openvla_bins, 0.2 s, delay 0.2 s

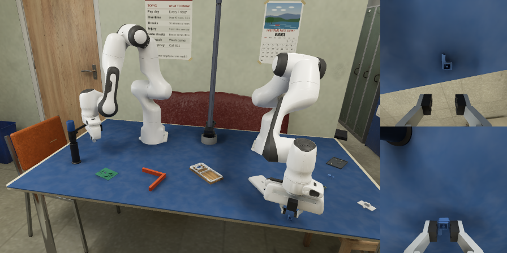R -551 72 1433, -3 93 37, -56 -32 76, 16. L 371 318 933, -2 93 37, 91 17 -38, 30. Camera 681, 2 -93 -36

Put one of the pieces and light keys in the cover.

147 139 100 128 128 128 32 128 128 128 128 128 128 95
